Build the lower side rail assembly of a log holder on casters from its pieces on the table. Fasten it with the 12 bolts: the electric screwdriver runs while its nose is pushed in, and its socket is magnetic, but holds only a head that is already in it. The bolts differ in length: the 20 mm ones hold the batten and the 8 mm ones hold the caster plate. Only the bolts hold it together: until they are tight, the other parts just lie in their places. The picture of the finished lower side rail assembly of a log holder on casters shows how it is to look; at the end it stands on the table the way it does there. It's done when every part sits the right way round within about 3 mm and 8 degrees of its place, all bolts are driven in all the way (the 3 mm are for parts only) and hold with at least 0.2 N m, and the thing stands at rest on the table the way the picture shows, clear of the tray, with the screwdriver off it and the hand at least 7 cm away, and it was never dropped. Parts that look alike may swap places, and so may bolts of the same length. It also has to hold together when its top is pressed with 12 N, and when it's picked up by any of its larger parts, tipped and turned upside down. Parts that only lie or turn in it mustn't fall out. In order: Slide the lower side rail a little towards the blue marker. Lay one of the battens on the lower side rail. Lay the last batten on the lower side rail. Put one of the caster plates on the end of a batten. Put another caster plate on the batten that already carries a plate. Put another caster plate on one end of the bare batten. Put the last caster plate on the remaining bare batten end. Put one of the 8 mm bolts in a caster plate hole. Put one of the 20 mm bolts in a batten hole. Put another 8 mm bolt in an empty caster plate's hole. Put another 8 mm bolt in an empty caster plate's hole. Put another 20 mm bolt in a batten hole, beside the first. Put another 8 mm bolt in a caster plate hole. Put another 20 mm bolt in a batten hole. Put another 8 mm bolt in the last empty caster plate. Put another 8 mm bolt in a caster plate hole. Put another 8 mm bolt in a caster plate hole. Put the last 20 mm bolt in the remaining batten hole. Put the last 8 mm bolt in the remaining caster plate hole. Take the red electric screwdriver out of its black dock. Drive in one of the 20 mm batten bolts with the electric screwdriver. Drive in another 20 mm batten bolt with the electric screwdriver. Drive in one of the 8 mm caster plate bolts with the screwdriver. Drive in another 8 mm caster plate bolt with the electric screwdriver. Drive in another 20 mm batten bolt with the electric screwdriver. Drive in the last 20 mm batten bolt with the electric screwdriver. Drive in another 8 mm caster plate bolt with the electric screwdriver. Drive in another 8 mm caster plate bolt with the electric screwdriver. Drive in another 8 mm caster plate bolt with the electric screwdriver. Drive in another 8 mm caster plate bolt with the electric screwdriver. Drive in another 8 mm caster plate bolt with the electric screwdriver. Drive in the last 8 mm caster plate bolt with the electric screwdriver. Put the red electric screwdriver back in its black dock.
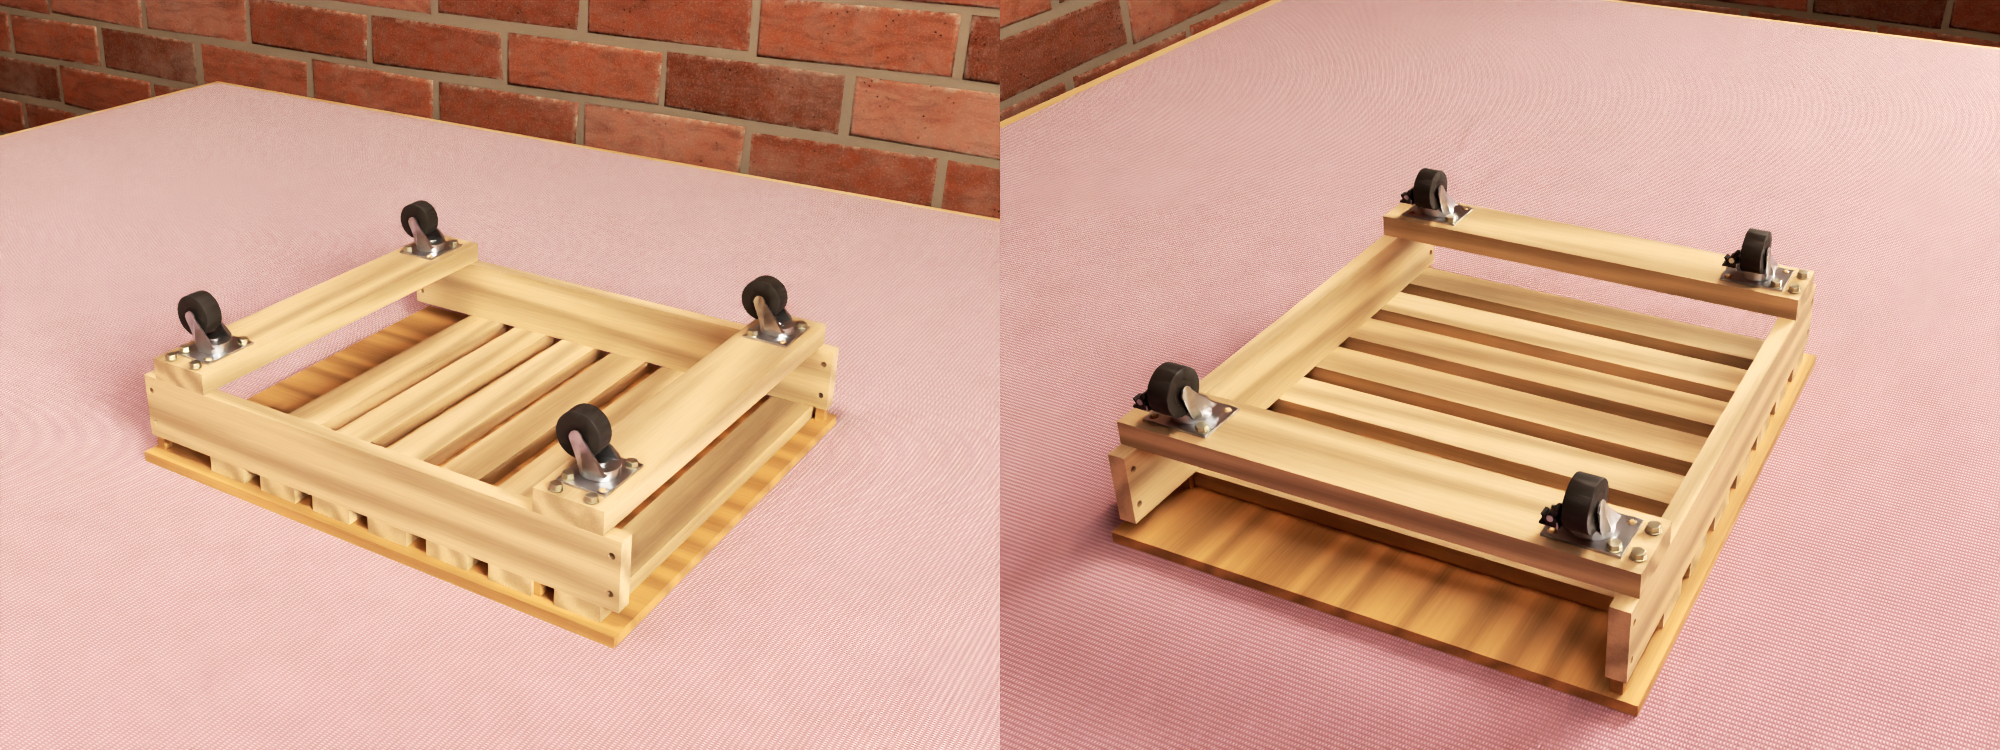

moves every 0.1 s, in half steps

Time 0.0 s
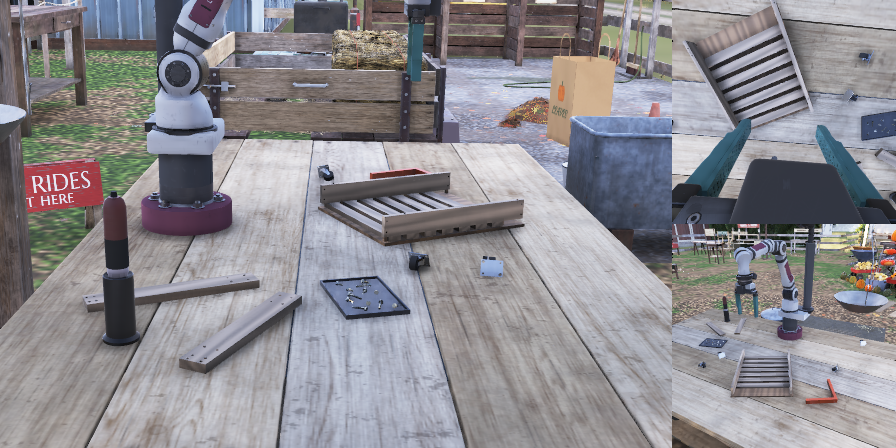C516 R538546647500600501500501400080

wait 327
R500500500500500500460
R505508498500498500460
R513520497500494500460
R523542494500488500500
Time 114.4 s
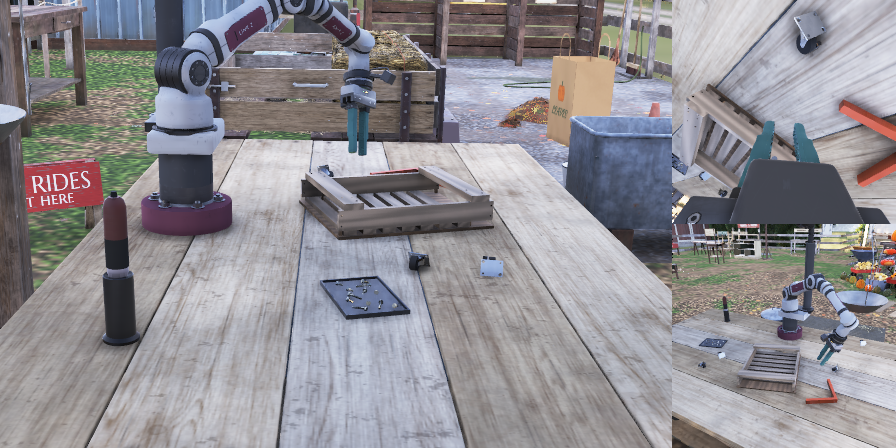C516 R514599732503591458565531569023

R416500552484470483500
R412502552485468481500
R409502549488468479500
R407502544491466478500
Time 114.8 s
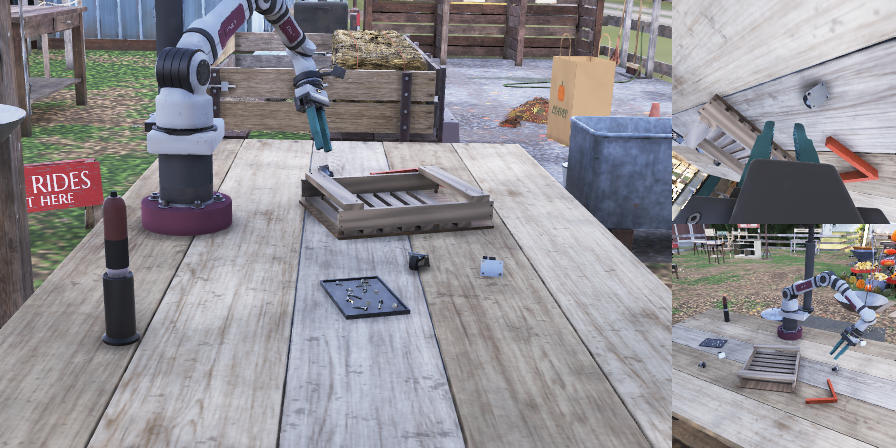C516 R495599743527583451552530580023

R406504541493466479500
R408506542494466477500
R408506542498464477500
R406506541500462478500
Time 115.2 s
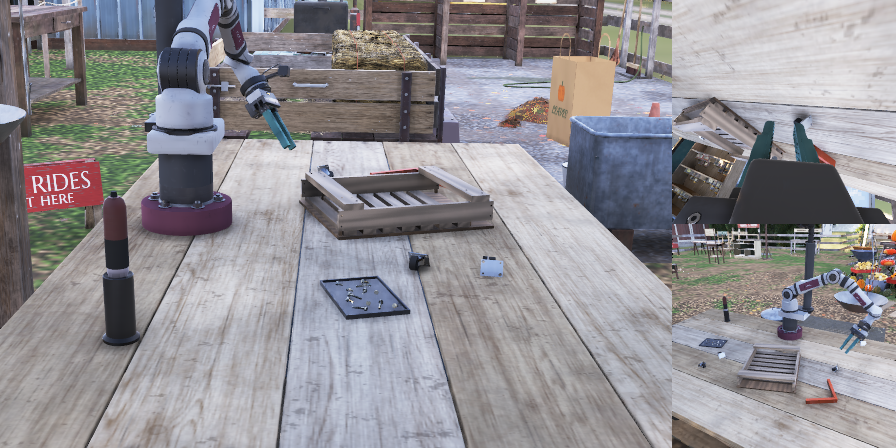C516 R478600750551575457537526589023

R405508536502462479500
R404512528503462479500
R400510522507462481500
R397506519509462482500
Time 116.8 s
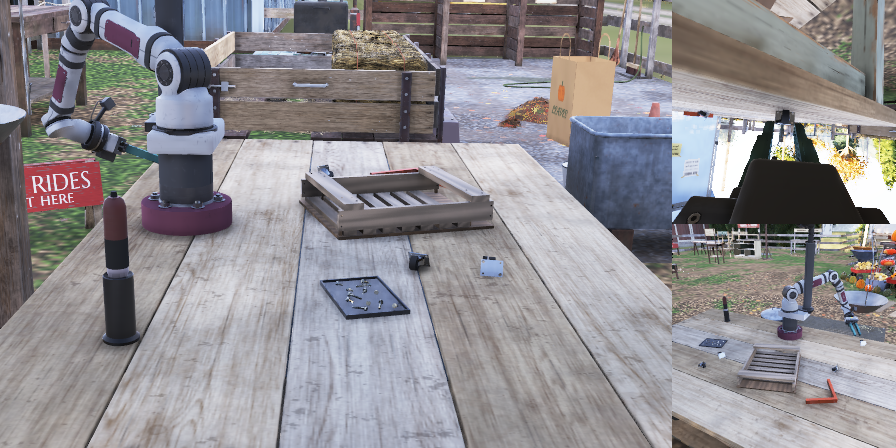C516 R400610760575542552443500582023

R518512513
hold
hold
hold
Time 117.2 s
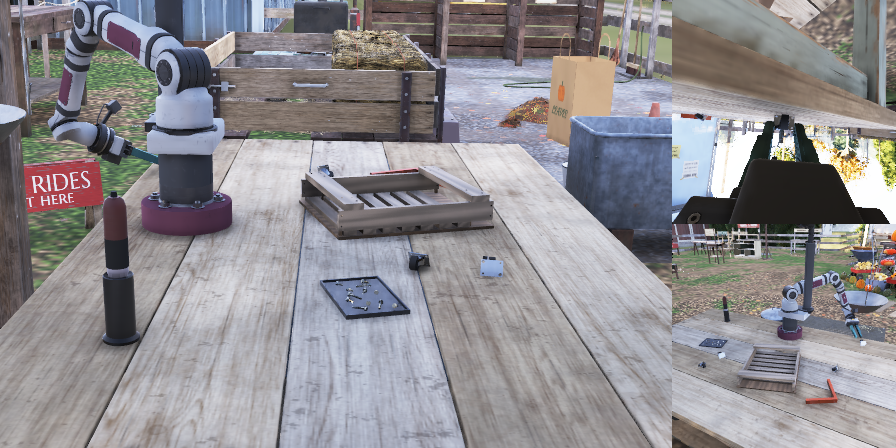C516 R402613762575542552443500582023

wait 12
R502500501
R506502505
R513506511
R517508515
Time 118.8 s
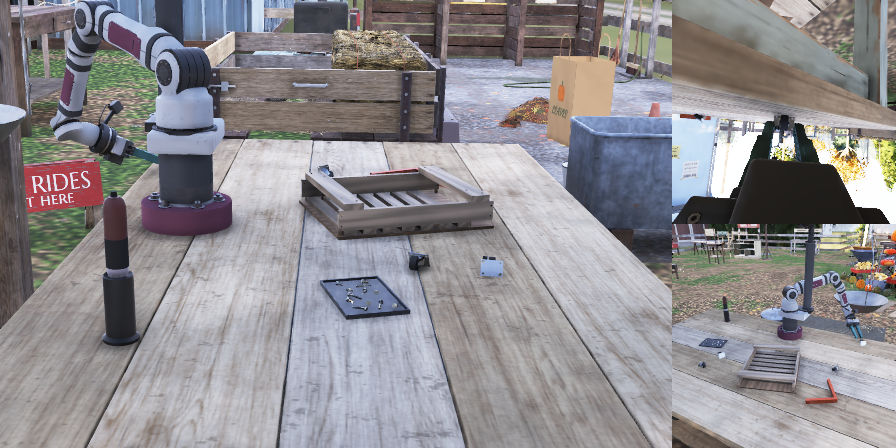C516 R403613763575542552443500582023

R519510516
R517510515
R514508512
R508504506
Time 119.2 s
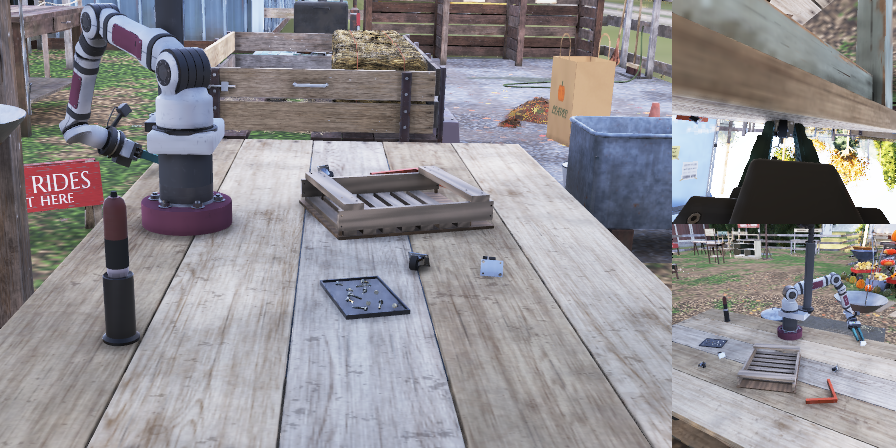C516 R407615766575542551443500582023

R504502502
hold
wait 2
R500500500500500500483
hold
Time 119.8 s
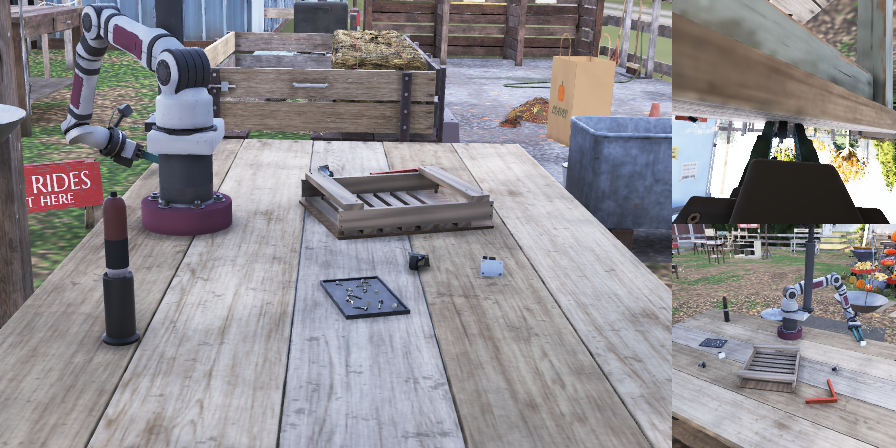C516 R408615766575542552443500582023

hold
hold
hold
hold
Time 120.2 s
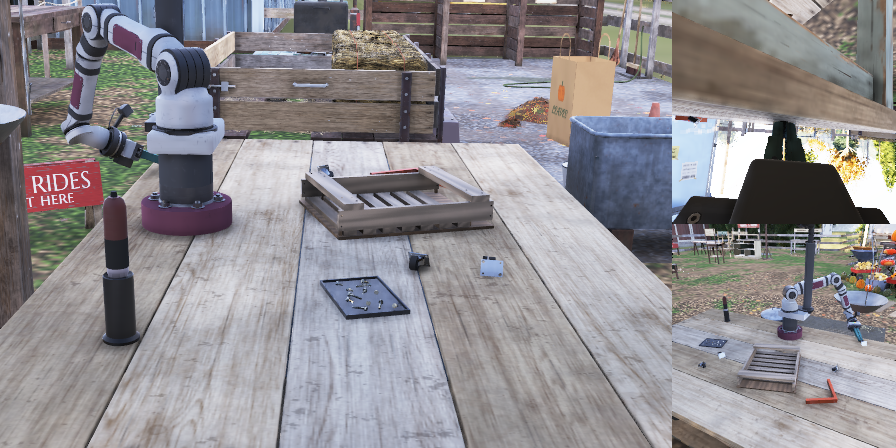C516 R408615766575542552443500582003

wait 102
R500500500500500500521
R497498496501498498500
R495492493504494495500
R496494494505490494500
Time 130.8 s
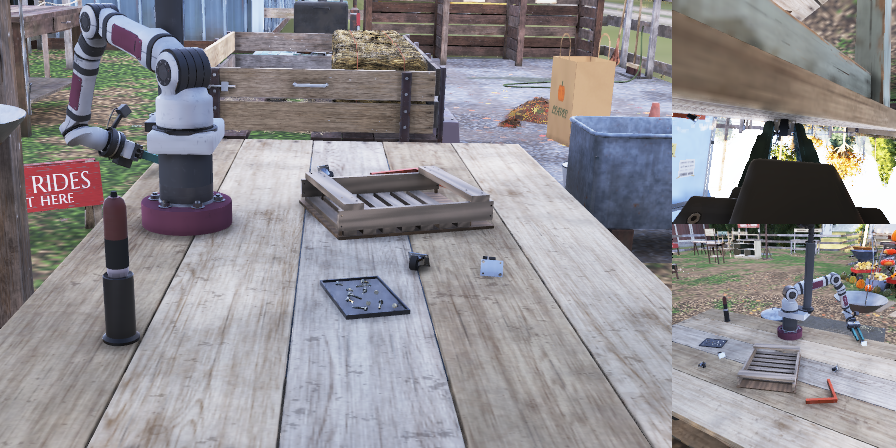C516 R407614766574540555440500580024

R502500501506490492500
R507502504504492493500
R504500502502496496500
R500500500
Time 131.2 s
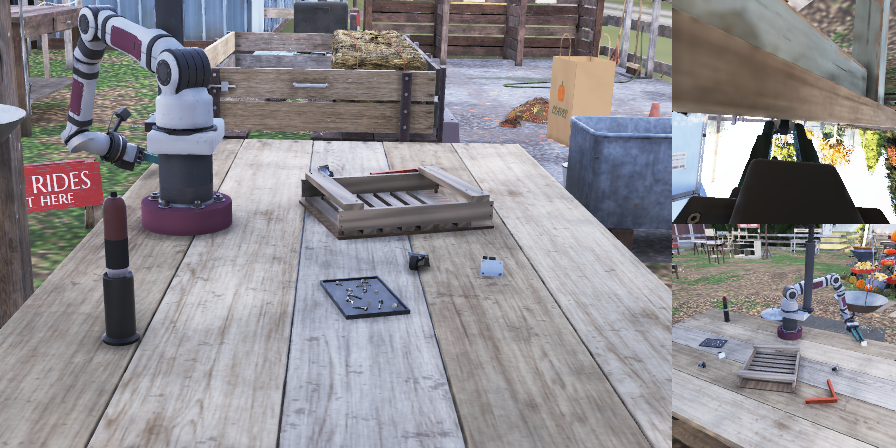C516 R408615766573535559437500577024

R500500500
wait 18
R502502501
R505502504
R506504505
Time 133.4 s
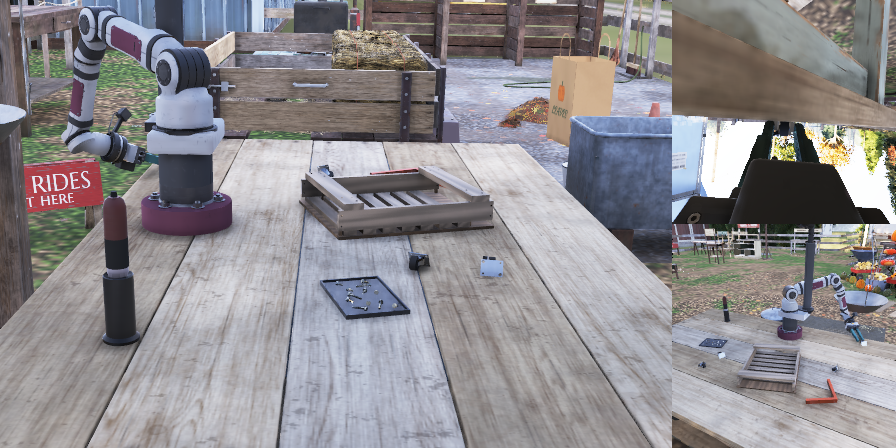C516 R408615766573535559437500578024

R506504505
R505502504
hold
hold
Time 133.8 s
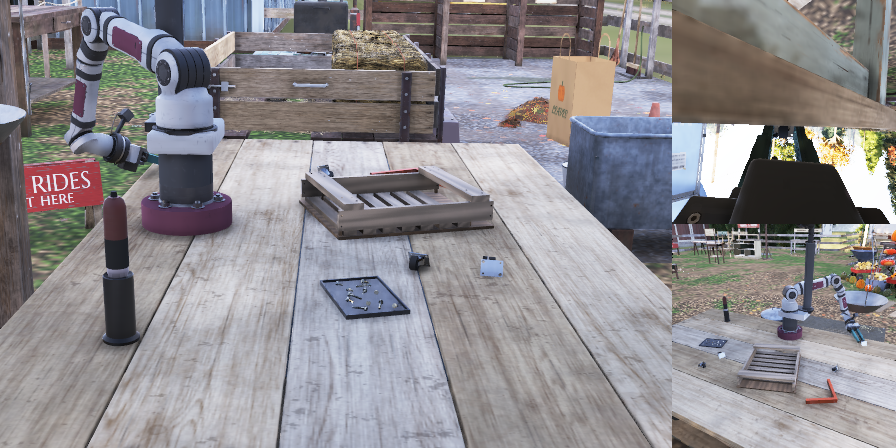C516 R409615767573535559437500577024

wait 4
R500500500500500500483
hold
hold
hold
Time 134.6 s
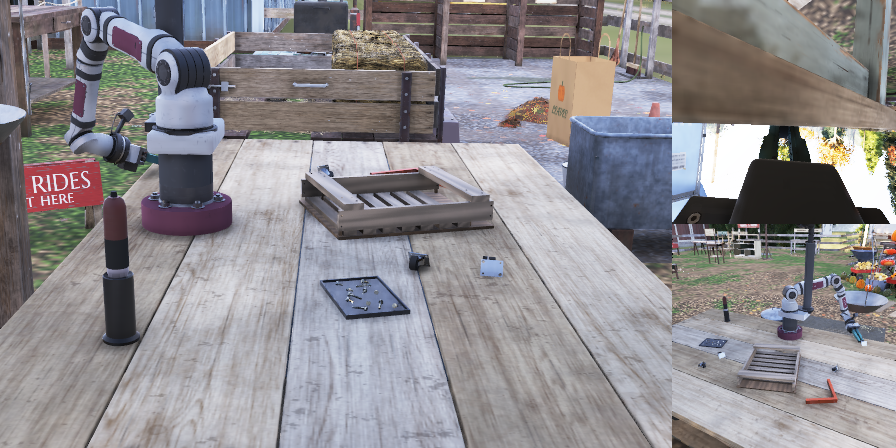C516 R409615767573535559437500577011

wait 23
R504492502502500501500
R508482502503504504500
R527476500510516507500
R555476498520532514500
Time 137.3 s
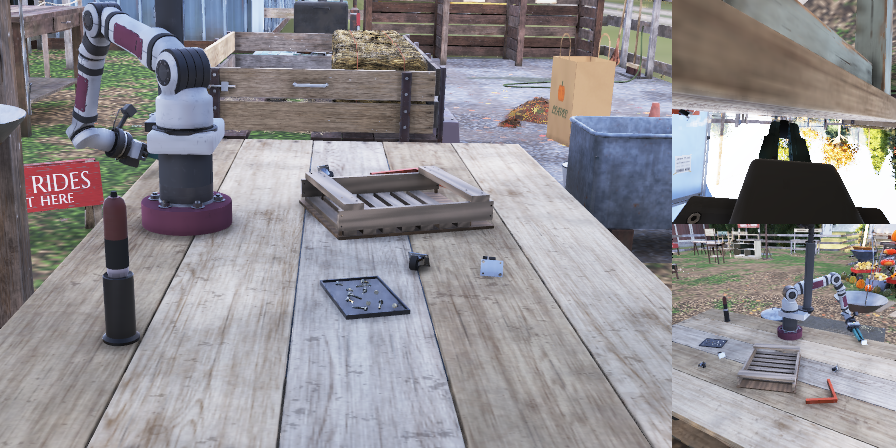C516 R411613767573536558439498579010

R576476495529544519500
R589478490534552521500
R596476482539556519500
R595476475540556518500
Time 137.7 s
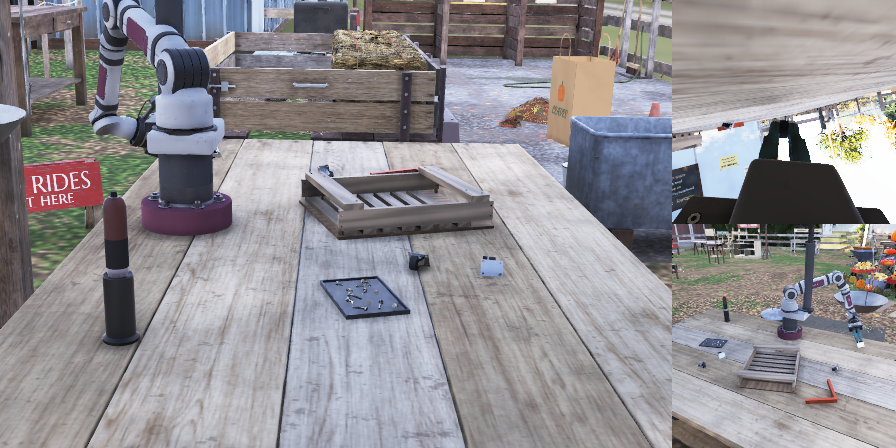C516 R430607765585537537475468591010

R593478470542556514500
R590478466543558512500
R583478463542558510500
R576478459541558507500
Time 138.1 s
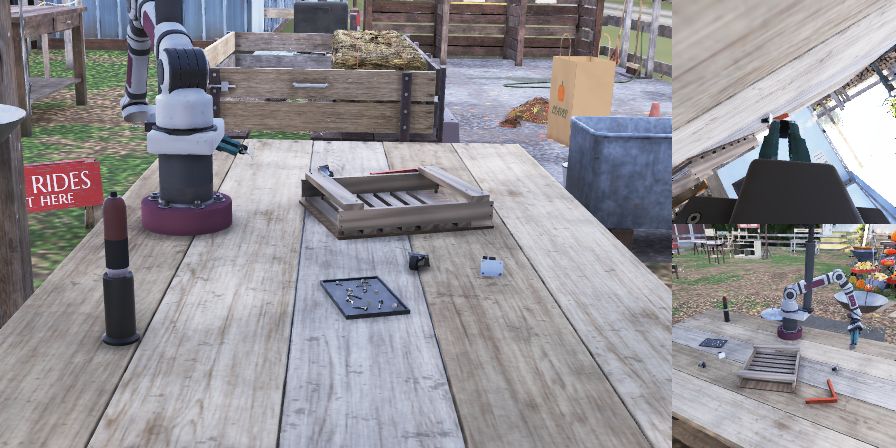C516 R449603758591539511516440579010

R569478458543558503500
R568478458542560501500
R565482454541560498500
R560484451540558495500
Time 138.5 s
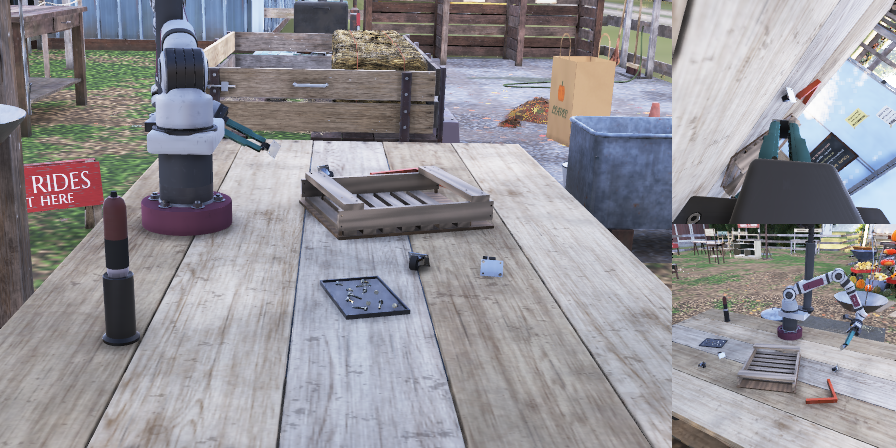C516 R463599749590542484544421543010

R556484450539558493500
R552484450539560493500
R548484448538560490500
R544484446536560486500
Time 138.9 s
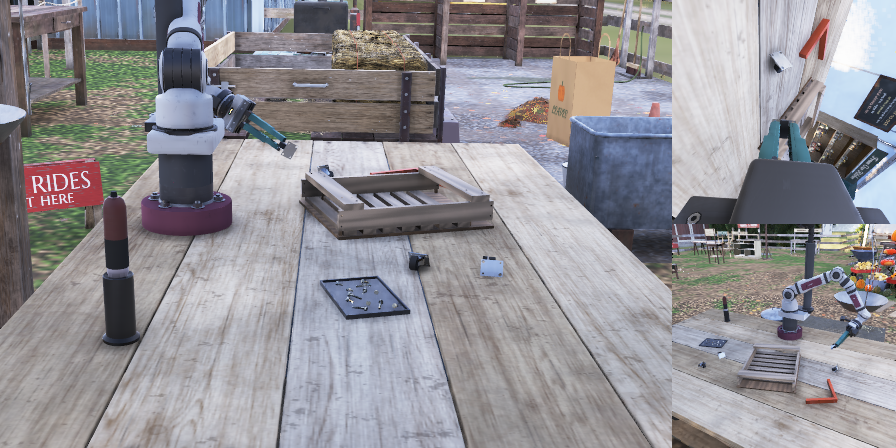C516 R475595738579546459549413497010

R540486446533560483500
R537486447534560481500
R533488447530560479500
R528488447528562478500
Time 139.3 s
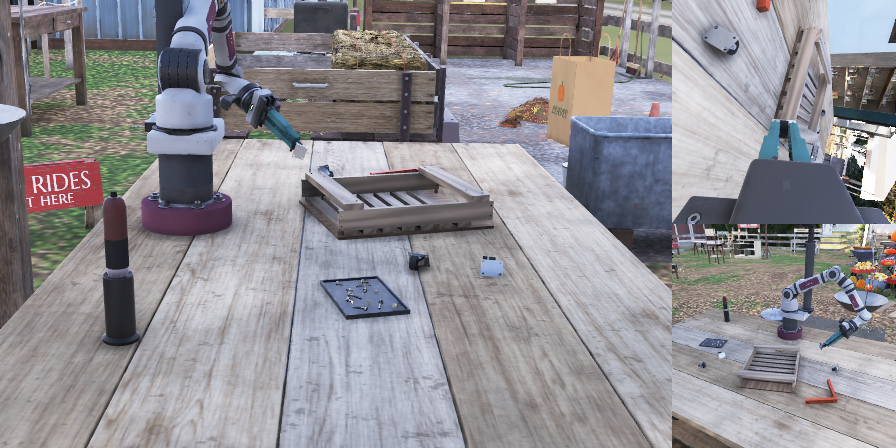C516 R482593729565549441531413461010

R526490448527562477500
R523490449525562477500
R519490452521560475500
R516490454520560474500
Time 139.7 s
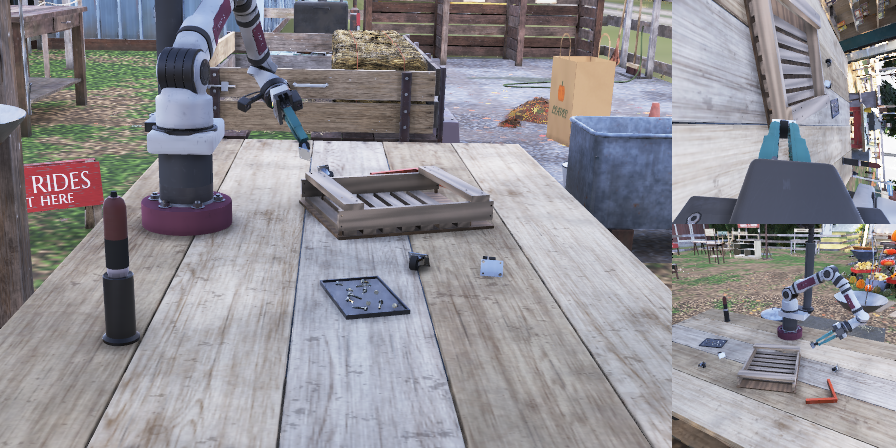C516 R487591718542553426493421439010

R513492455518562473500
R512494457516564472500
R510494458512564470500
R508492461510564471500
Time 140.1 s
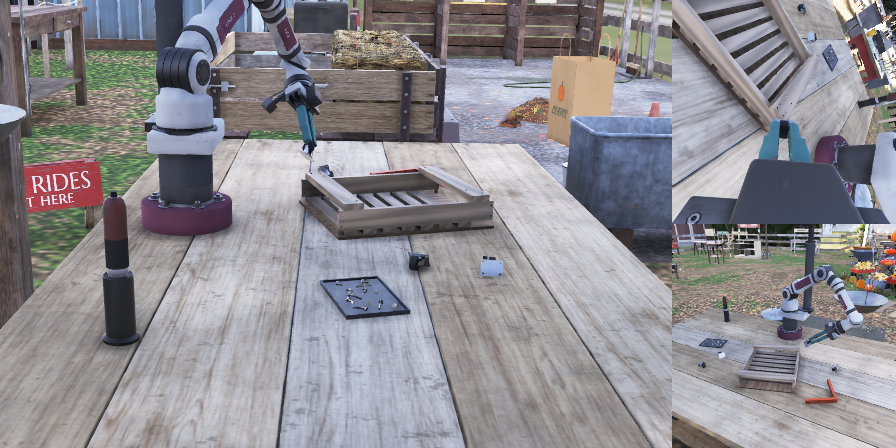C516 R490589707513557419444437446010

R508492466507562472500
R507494472504560473500
R504496473503558475500
R503496475501556476500
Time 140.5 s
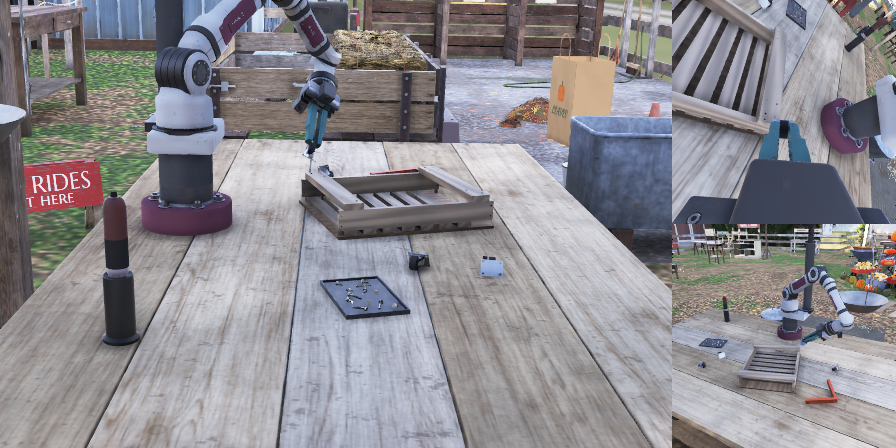C516 R491588702491560421417451472010

R503496477500554478500
R503498479497552479500
R503498481496550480500
R503496484495548482500
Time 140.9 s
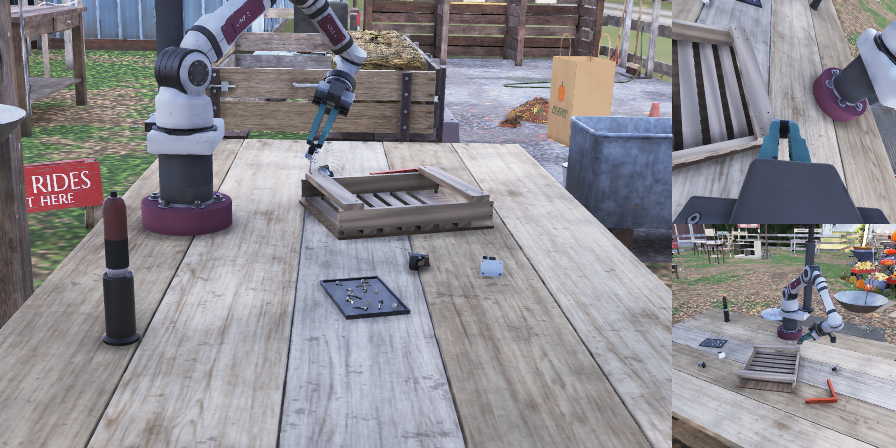C516 R492587697468563430406468513010

R504496487495546484500
R504496487494544486500
R504498487494544486500
R505498489493542488500
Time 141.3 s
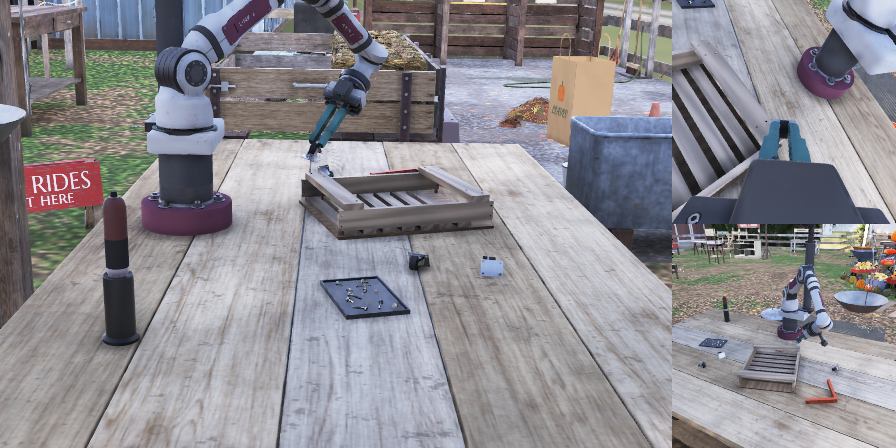C516 R493587694453565441414479546010

R504498491492542489500
R504500491492542489500
R504500491492540489500
R507500490491540491500
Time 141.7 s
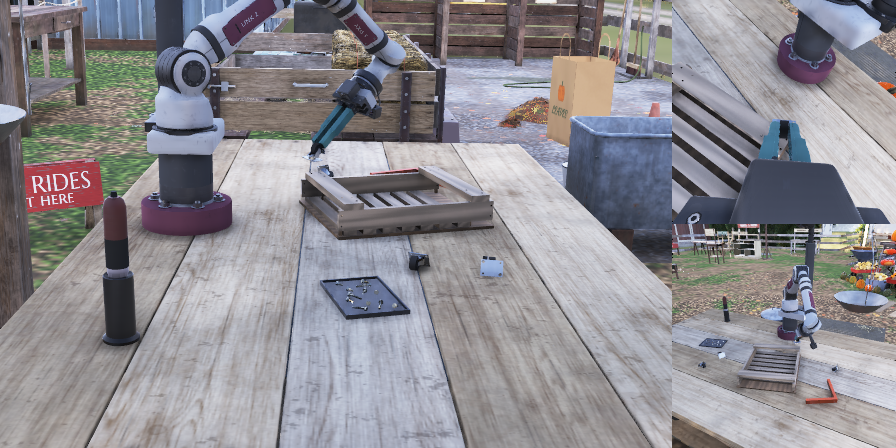C516 R494586692443566452428488569010

R507500490489540490500
R506498492488540492500
R508504493490540493500
R508514493489540495500
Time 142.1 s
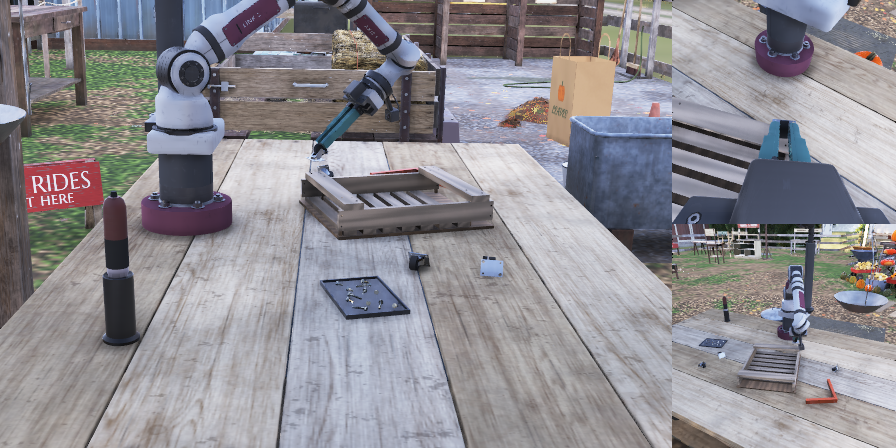C516 R496586690433567467455499589010

R506524496493530496500
R503530499496516498500
R500524500
hold
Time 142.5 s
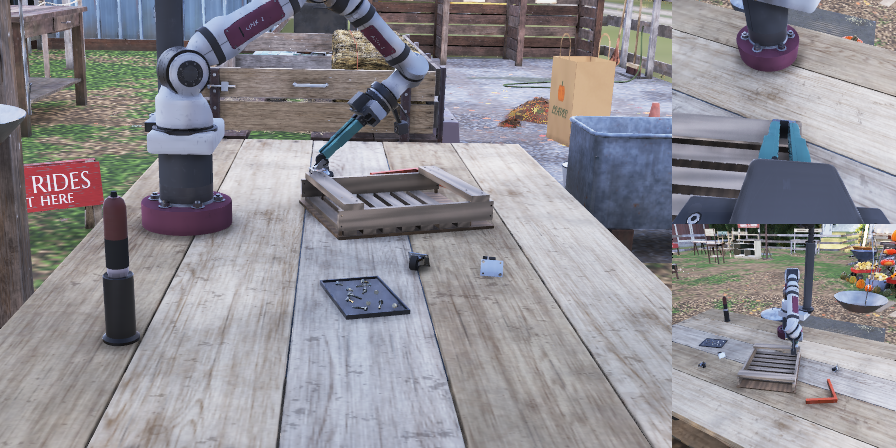C516 R497592690430566475469503595010

hold
R502500501
hold
hold
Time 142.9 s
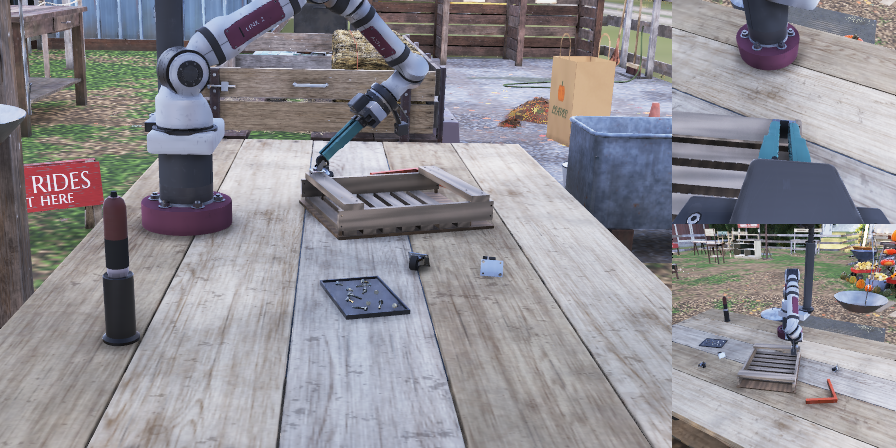C516 R497592690430567475468503595010

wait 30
R501502498
R501504498
R501506498503500499500
R503508499
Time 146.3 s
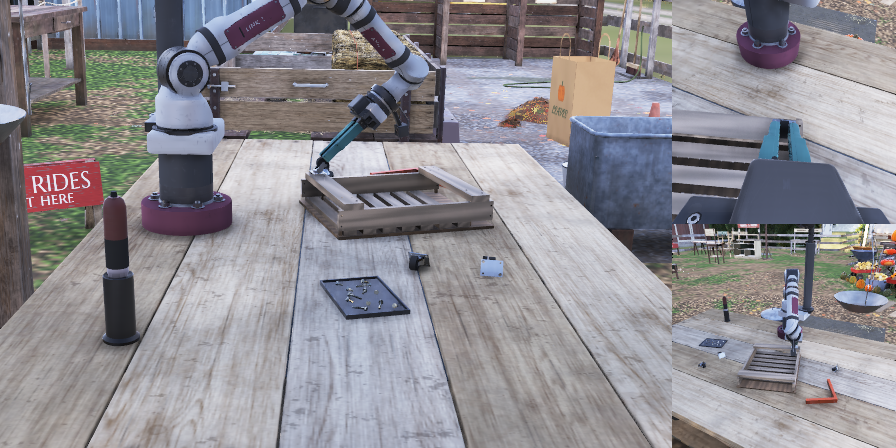C516 R497593689430567475468502595010

hold
hold
hold
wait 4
R499500502502502501500
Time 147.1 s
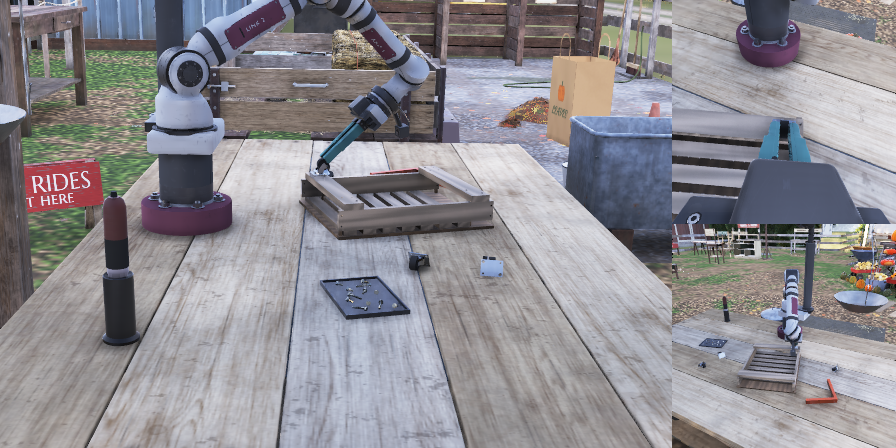C516 R498594690430567476469502595010

R498500504
hold
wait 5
R500502500
R497504501
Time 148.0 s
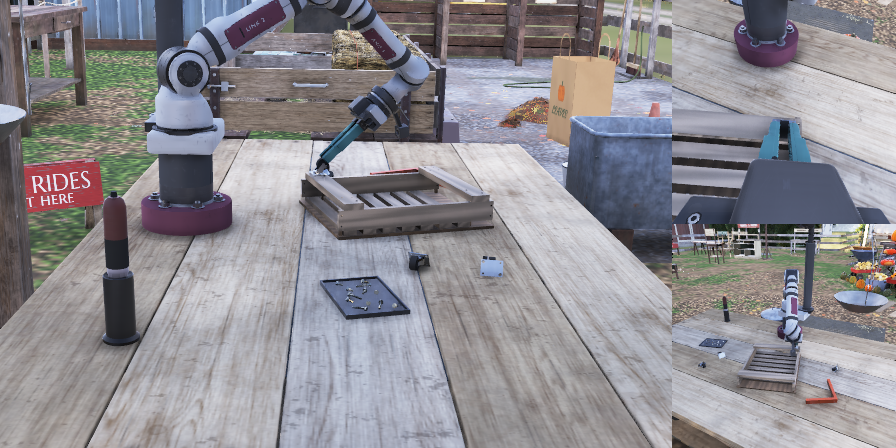C516 R497594690430567477469501595010

R497504501
hold
R500502500500500500500
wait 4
R500502500
hold
hold
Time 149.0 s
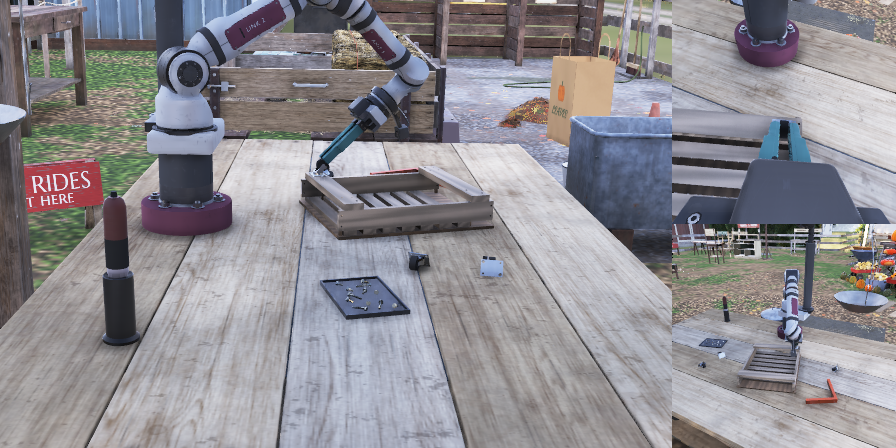C516 R497594690430567476469502595010

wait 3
R500502500500500500514
R500500500500500500509
R500500500
hold
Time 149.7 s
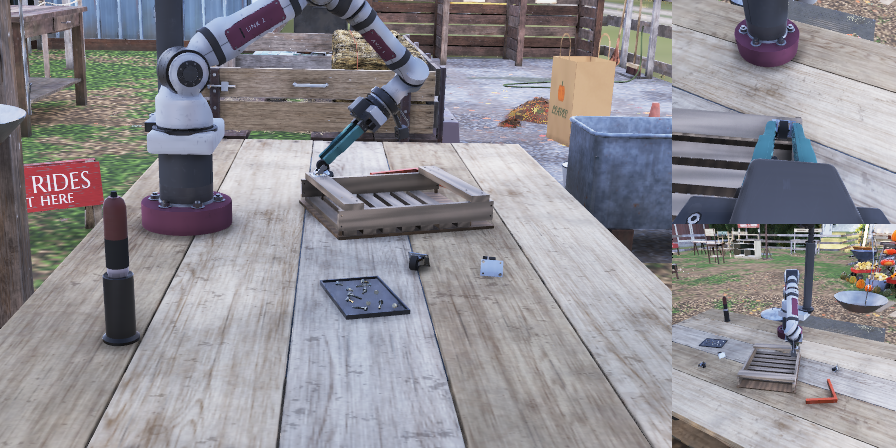C516 R497594690430567476469502595019

hold
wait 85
R508492502
R518484504
R531484500503496499500
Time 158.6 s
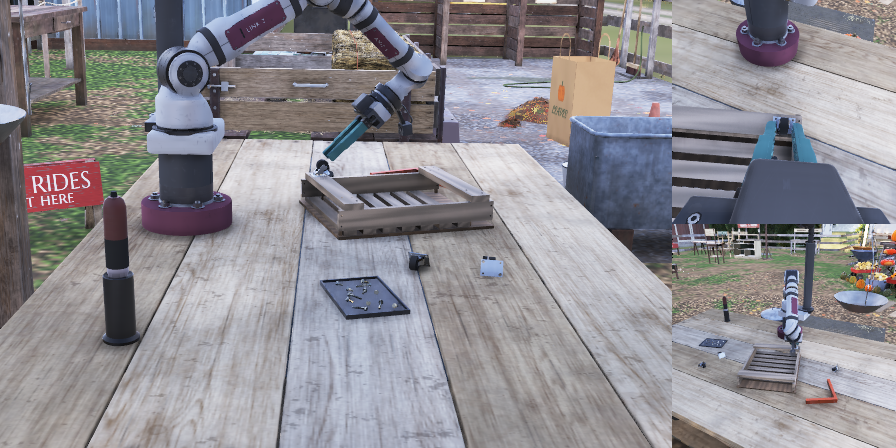C516 R500592690430567476469502595019

R547488490506492496504
R564496469511484492500
R577506449514478489500
R582514433515474487500
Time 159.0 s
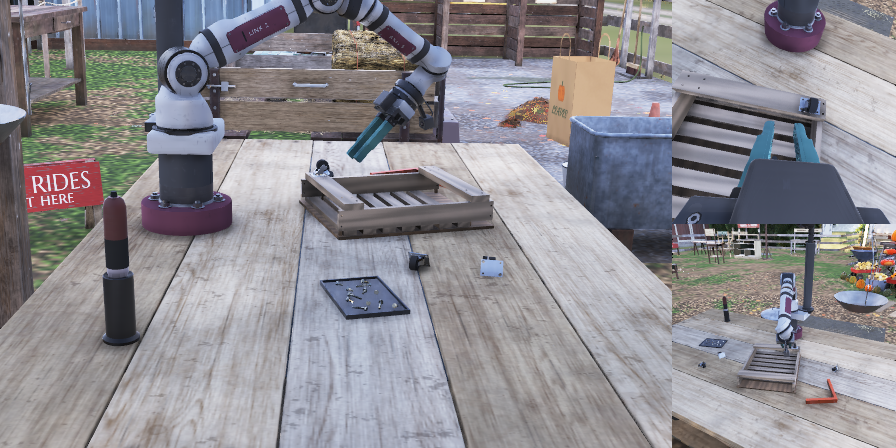C516 R514592683437573474457495590023

R584516425513470486500
R583518423512468486500
R581520426509470487500
R581520426508468488500
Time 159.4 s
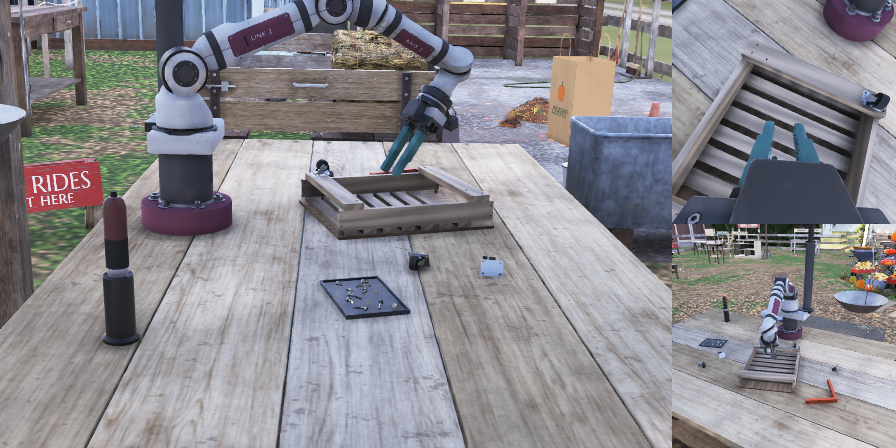C516 R532596667450581469439492579023

R577520424505468489500
R572520417503468490500
R570518412503468490500
R566514410500468491500
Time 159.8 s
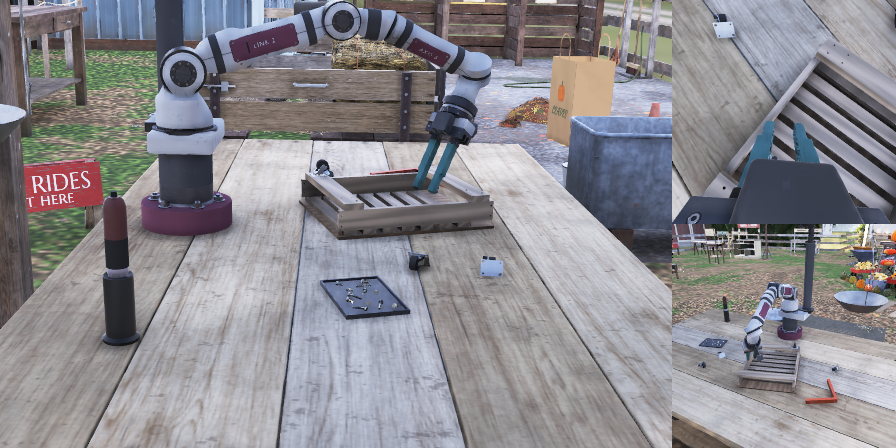C516 R547600650463585462422494563023

R563510413499468493500
R559508411496468494500
R556506409495468496500
R552506403493468496500
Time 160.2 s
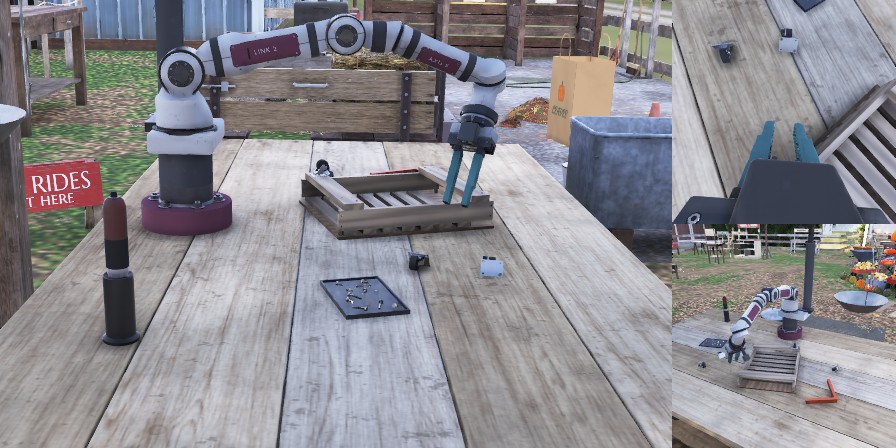C516 R559601631475585454410497544023

R548508399490468497500
R544510397489468499500
R540512397488470501500
R531518410490476502500
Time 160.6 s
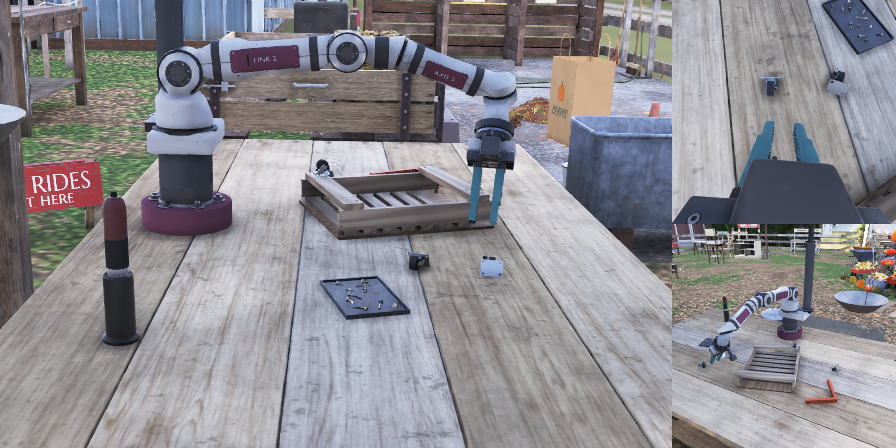C516 R568604609485581444403499524023

R521524430491482500500
R512526453494488499500
R505526471
R502518487
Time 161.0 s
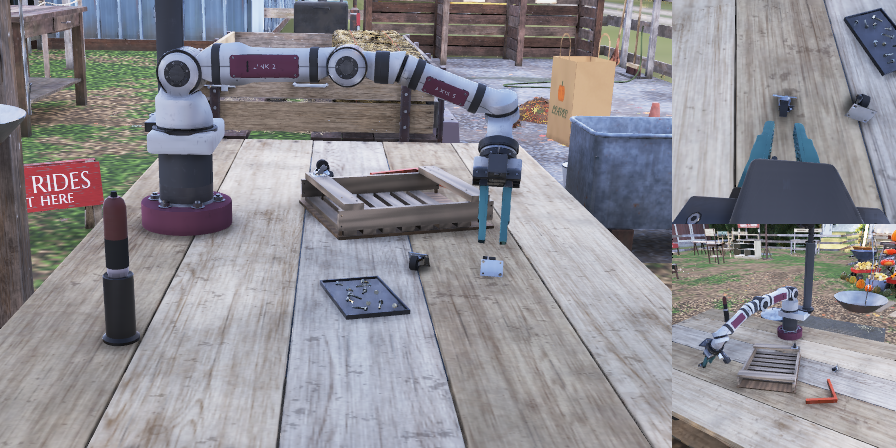C516 R569609600489580441402499518023

R502506496
hold
hold
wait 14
R501502498
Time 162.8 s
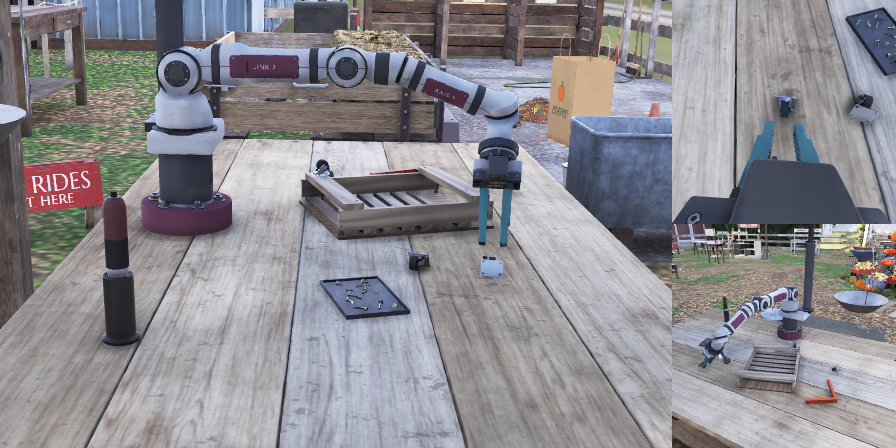C516 R570609600489580440402500518023

R499510493
R498518486
R497522483
R498522481
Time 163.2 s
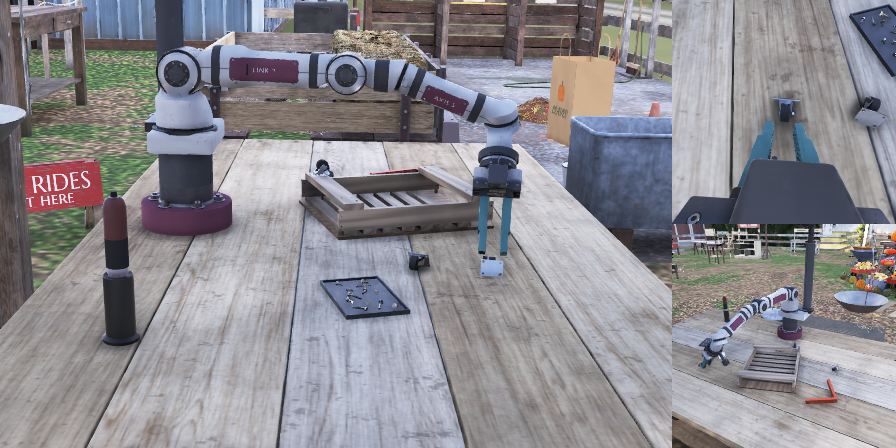C516 R569613597489580440402500518023

R499522484
R497520487
hold
hold
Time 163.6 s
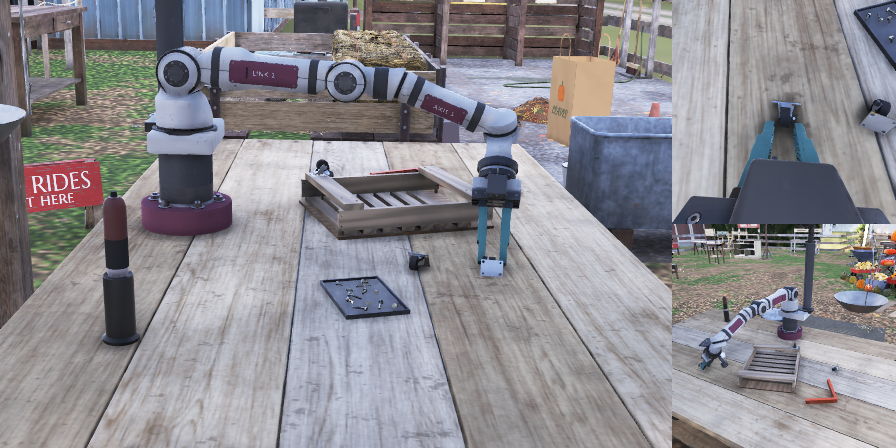C516 R569616595489579440402500518023

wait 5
R500500500500500500483
hold
hold
hold
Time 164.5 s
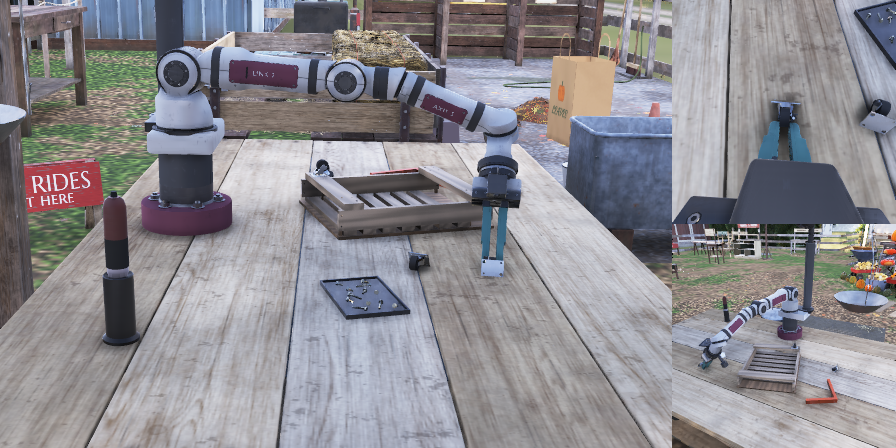C516 R569616595489579440402500518011

hold
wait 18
R498496499501500503500
R496486498500498504500
R482476496501490516500
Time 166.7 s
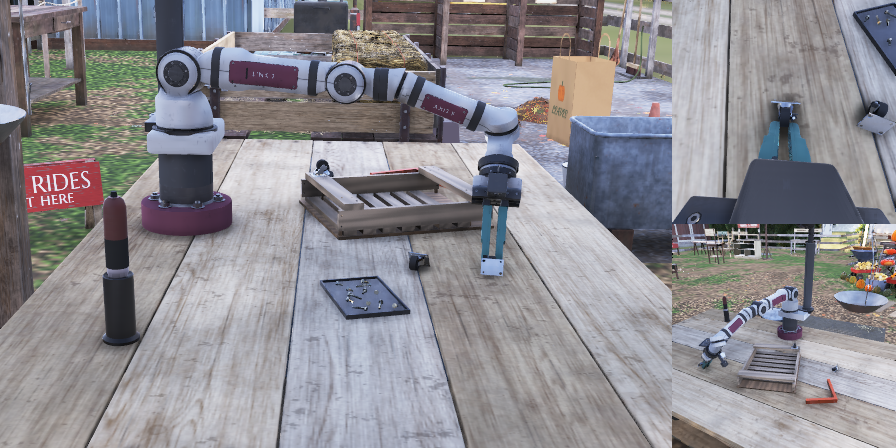C516 R568615595488579440401498517010

R459472493504480533500
R438472490506474547500
R426472488508470557500
R421474488510468561500
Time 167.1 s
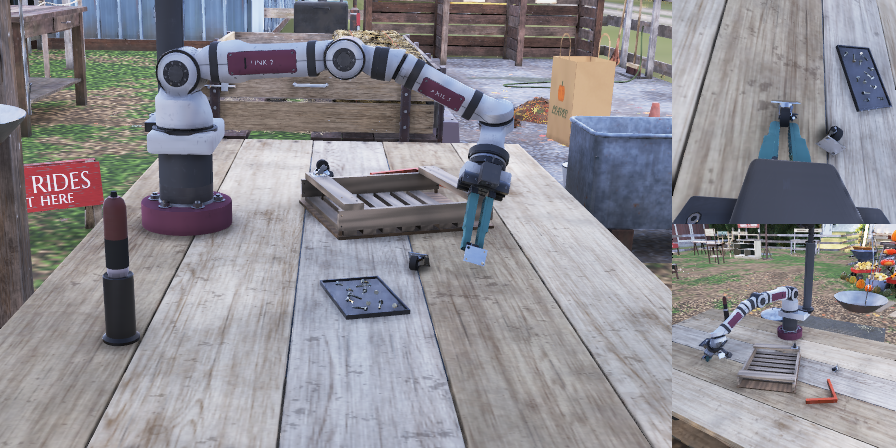C516 R559610593478577440404473501010

R420474490514470563500
R423476493516470563500
R427476495518472562500
R427480495521472562500
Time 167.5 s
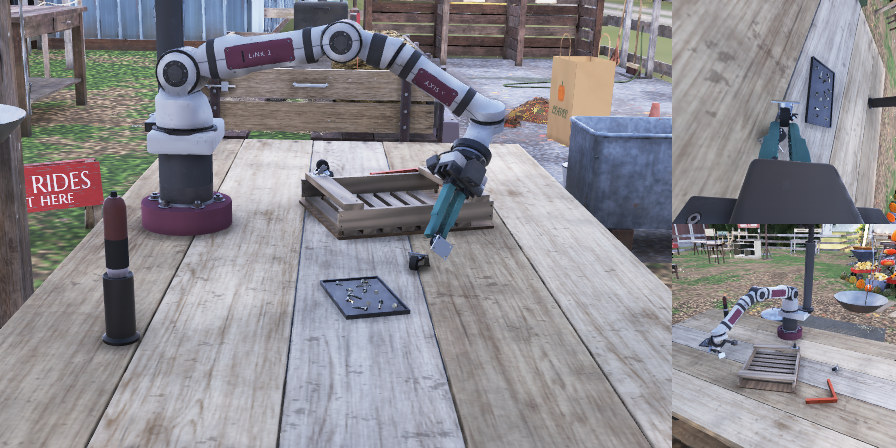C516 R541604591458568440431433472010

R427484495524474561500
R426486497525474562500
R425488499526476560500
R425488499528478561500
